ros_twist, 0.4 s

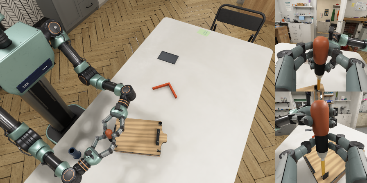R 635 -63 216, 19 98 0, 98 -19 1, 24, tips 0 -20 146, 12 21 147, -12 22 147. L 635 -50 263, 16 -99 -4, -99 -16 0, 27, tips 0 21 145, 12 -23 146, -12 -23 146. Base. Camera 949 -234 1088, -32 46 -83, 86 51 -5

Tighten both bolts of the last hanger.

right_twist: {linear: {x: -0.006, y: 0.001, z: -0.002}, angular: {x: 0.00, y: 0.00, z: 0.00}}
right_gripper: {position: 0.007}
right_thumb: {thumb_x: 0.000, thumb_y: 0.033, thumb_z: -0.021}
right_index: {index_x: 0.000, index_y: -0.029, index_z: -0.014}
right_middle: {middle_x: 0.000, middle_y: -0.032, middle_z: -0.016}
left_twist: {linear: {x: -0.004, y: -0.001, z: -0.001}, angular: {x: 0.00, y: 0.00, z: 0.00}}
left_gripper: {position: 0.013}
left_thumb: {thumb_x: 0.000, thumb_y: 0.000, thumb_z: 0.000}
left_index: {index_x: 0.000, index_y: 0.004, index_z: -0.004}
left_middle: {middle_x: 0.000, middle_y: 0.000, middle_z: 0.000}
cmd_vel: {linear: {x: 0.000, y: 0.000}, angular: {z: 0.000}}
